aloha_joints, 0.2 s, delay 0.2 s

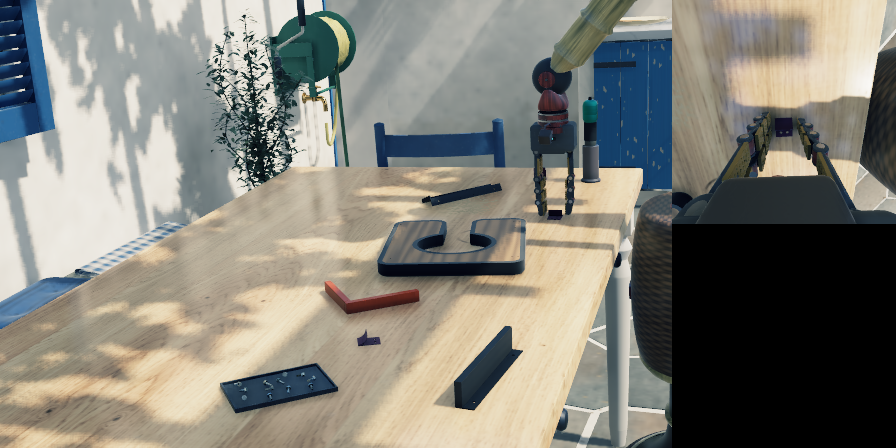R joints 7 -32 63 108 0 41 84, 362 -40 27, -1 0 -100, -100 0 1, 42. Torso joints 61. Base. Camera 6 2071 591, 37 -89 -26, -93 -36 -8
[0.118, -0.553, 1.096, 1.891, -0.008, 0.711, 1.459, 0.32, 0.061, 0.000, 0.000, 0.000]

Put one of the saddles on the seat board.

[0.117, -0.551, 1.105, 1.894, -0.005, 0.691, 1.457, 0.32, 0.061, 0.000, 0.000, -0.001]
